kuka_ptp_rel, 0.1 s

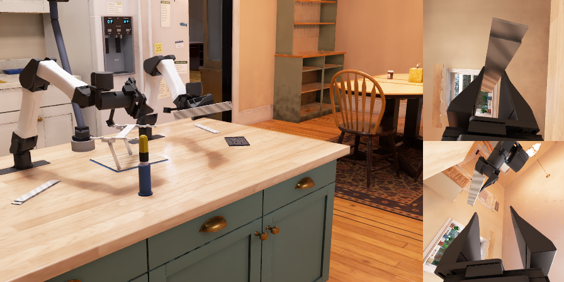R joints 15 22 94 -24 24 33, 486 -18 257, 16 99 -1, -81 14 58, 55. L joints 4 18 122 -56 60 81, 556 146 221, 83 -55 9, 19 13 -97, 30. Camera 1772 -1031 548, -67 70 -25, 72 69 0

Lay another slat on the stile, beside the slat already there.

R: PTP_REL {A1 0.82, A2 3.52, A3 -2.65, A4 -2.87, A5 0.01, A6 6.86}
L: GRIP(19.8)
